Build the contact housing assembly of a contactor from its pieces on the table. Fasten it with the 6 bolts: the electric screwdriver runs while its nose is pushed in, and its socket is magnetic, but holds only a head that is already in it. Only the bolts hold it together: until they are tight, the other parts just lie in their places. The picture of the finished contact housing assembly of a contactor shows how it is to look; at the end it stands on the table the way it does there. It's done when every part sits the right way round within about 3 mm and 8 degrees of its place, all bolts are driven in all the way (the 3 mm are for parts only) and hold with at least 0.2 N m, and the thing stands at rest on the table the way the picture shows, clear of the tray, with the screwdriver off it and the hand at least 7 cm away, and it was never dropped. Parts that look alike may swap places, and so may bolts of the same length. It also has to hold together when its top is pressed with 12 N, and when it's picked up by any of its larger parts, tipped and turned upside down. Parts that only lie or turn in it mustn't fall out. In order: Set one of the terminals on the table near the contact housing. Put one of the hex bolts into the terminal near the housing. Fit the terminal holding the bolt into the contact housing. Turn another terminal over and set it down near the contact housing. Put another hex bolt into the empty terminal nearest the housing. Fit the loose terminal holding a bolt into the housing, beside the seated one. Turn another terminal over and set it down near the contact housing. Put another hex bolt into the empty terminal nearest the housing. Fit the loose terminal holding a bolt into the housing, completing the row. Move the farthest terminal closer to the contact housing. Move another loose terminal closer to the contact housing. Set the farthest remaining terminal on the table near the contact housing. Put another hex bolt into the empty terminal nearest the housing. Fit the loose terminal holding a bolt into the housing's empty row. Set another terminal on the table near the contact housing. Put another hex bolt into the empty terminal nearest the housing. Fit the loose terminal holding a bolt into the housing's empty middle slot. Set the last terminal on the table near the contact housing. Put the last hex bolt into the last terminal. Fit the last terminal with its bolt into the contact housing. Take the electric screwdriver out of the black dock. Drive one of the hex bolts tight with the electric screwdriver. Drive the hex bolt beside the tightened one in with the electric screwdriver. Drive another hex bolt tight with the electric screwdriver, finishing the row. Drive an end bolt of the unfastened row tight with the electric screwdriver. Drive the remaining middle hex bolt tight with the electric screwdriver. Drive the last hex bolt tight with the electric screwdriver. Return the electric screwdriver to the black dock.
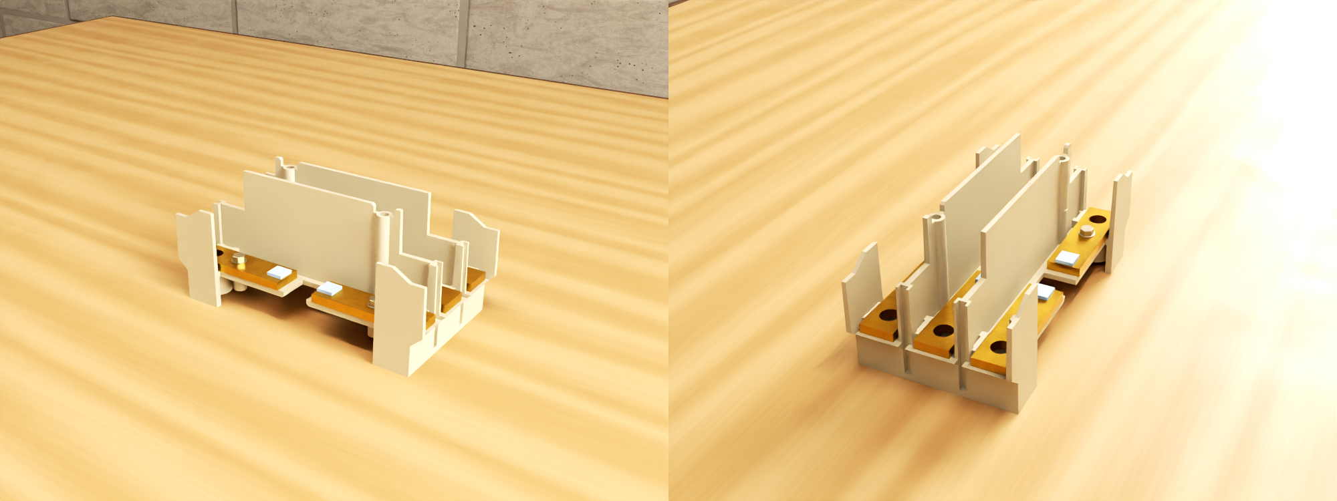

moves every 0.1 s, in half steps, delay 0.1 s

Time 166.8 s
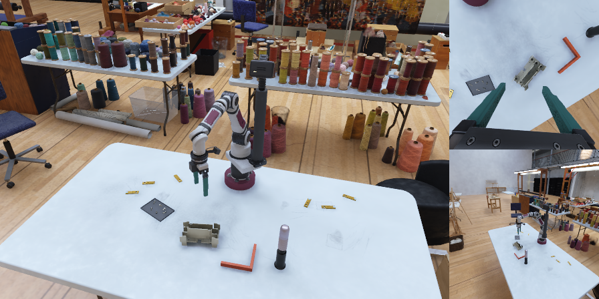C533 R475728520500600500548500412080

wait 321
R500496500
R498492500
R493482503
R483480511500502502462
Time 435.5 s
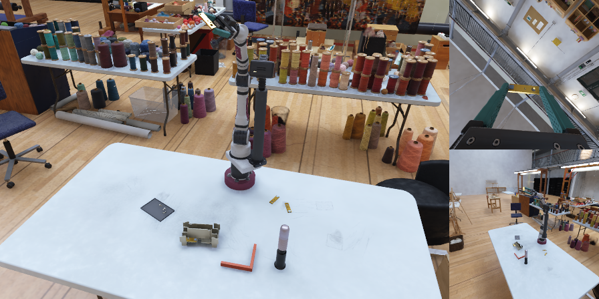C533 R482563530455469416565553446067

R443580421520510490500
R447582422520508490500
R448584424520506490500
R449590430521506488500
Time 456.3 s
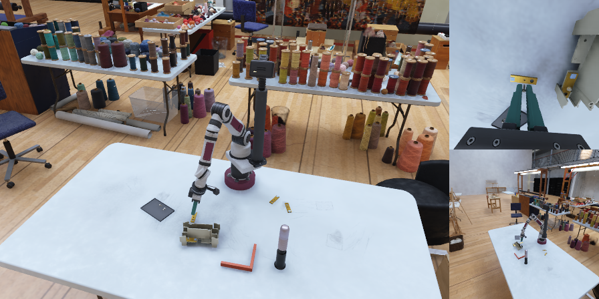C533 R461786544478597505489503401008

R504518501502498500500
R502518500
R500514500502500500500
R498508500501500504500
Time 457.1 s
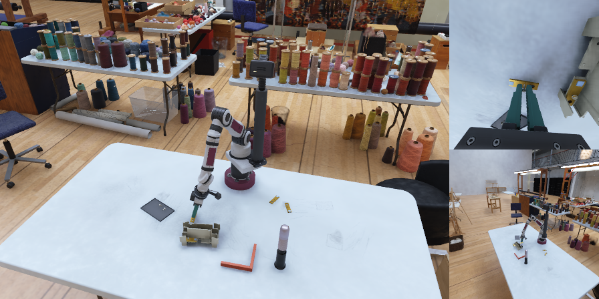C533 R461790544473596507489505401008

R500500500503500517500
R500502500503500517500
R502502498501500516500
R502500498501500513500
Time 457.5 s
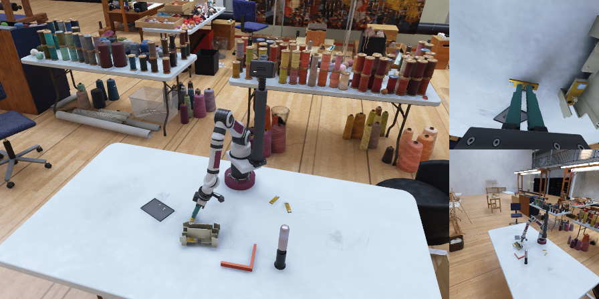C533 R461790544462592509488505401008

R500500498500500508500
hold
hold
hold
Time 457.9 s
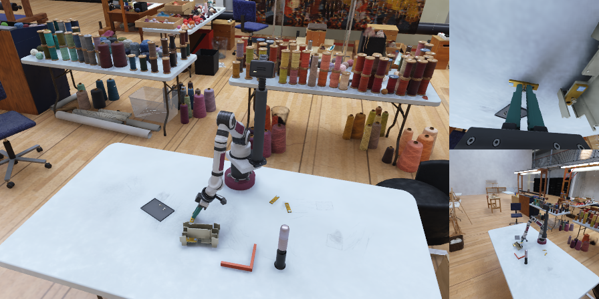C533 R461790544455589509488504401008

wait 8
R500500500500500500514
R500500500500500500507
hold
hold
hold
hold
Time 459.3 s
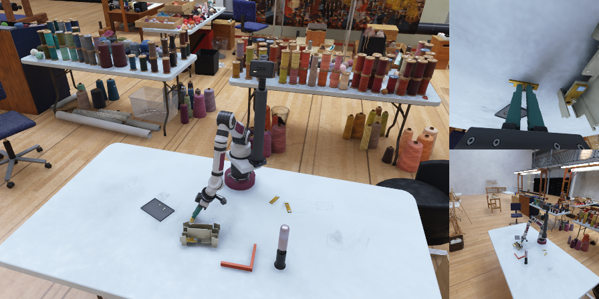C533 R461790544455589509488504401011

hold
R500496500
R500492502
R500482502502500498500
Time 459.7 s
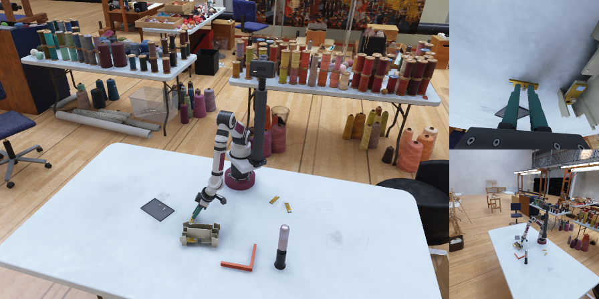C533 R461790544455589509488504401015

R500474502503502495540
R497474504505506487540
R496482507508508479540
R499490506505508468540
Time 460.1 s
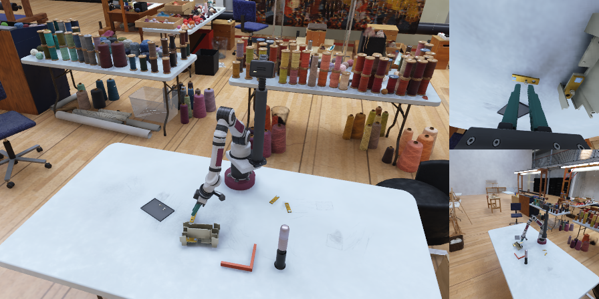C533 R461785544461591512486507401022

R501498504500506459540
R502502498488502457536
R501504494482500459500
R497506493479500471500
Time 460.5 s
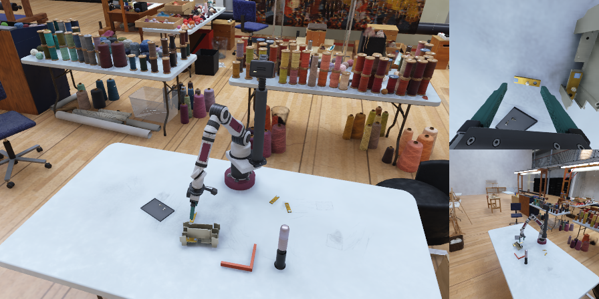C533 R461785545488599510485508401079

R495512495483500482500
R498514500489500492500
R498510500
R500504500
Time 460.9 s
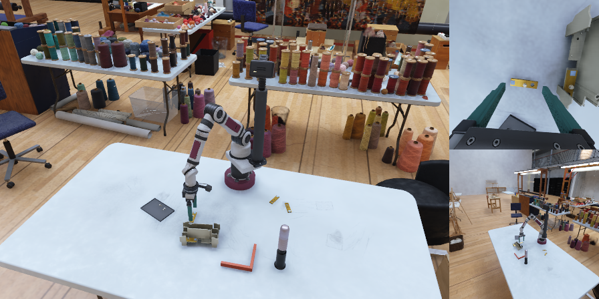C533 R461787544500600500485500401080

hold
R500500500
hold
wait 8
R500506500
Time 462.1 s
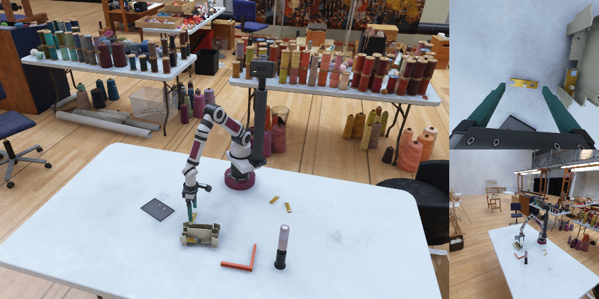C533 R461787544500600500486500401080

R500512500500504500500
R500520498500506500500
R500526498500508500500
R500524500
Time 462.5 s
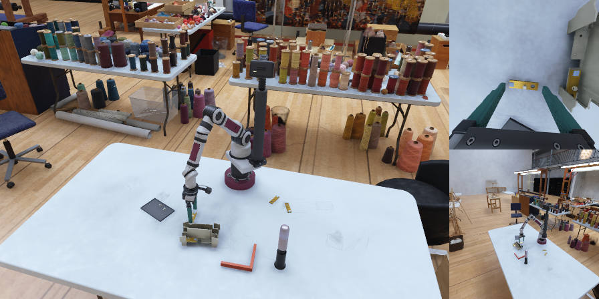C533 R461790544500600500483500401080

R502516502
R502508502
R502504500
hold
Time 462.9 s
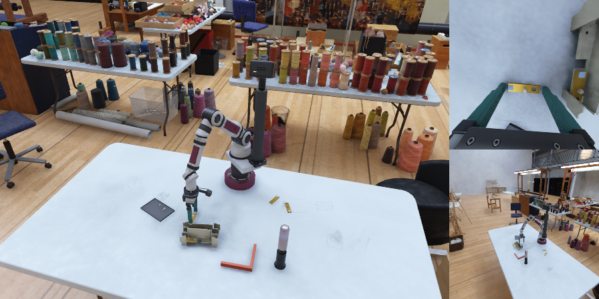C533 R461793544500600500481500402080

hold
R500500500500500500480
hold
hold
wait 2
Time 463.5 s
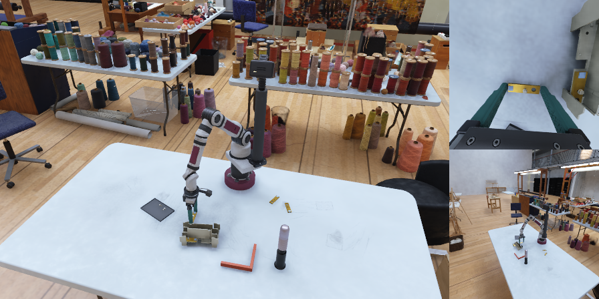C533 R461794544500600500481500402067

hold
hold
R500500500500500500490
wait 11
R498496500
R498492500
R498476498500496500500
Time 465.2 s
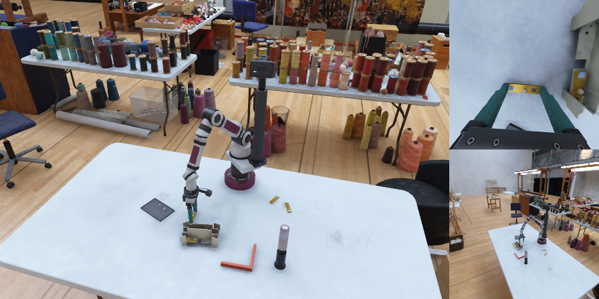C533 R461793544500600500481500402067

R501456494500492500500
R507438485500478498500
R515428475500460498500
R524424462500440500500
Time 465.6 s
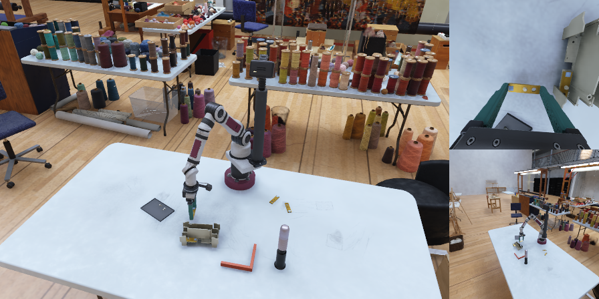C533 R462783542500600500492500400067

R530424453500422500500
R538430446500410498500
R544440446500404498500
R550454447498402498500
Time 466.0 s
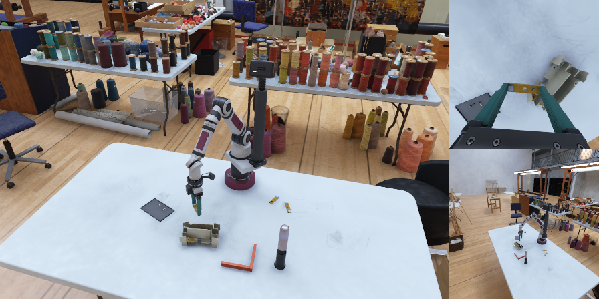C533 R469768533500600500546500411067

R554468448498400498500
R553490452498404500500
R552510456498410500500
R544528466498428500500
